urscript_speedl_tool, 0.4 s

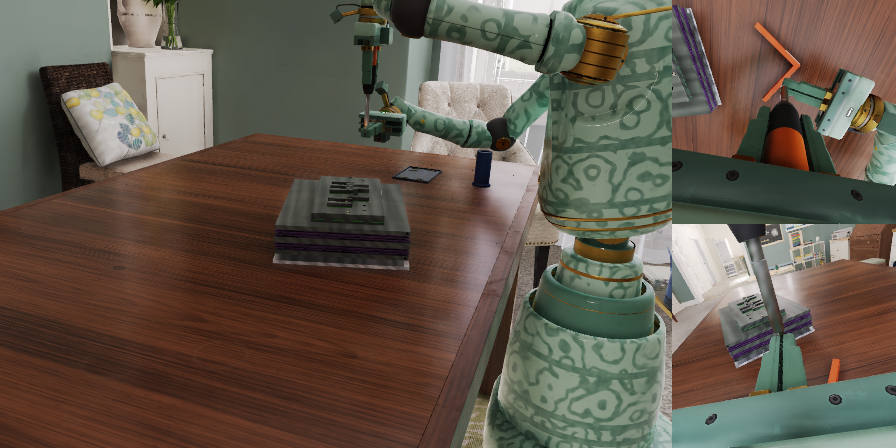R 84 251 1468, -44 10 -89, -90 1 44, 2. L 83 125 1461, 0 100 0, 36 0 93, 30. Base. Camera 391, 1 31 95, 100 -4 0

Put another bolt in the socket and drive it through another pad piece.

speedl(in_tool([0.028, 0.000, -0.007, 0.00, 0.00, 0.00]), a=5) # right
rq_move(255) # right
speedl(in_tool([0.000, 0.000, 0.000, 0.00, 0.00, 0.00]), a=5) # left
rq_move(255) # left
set_base([0.000, 0.000, 0.000])
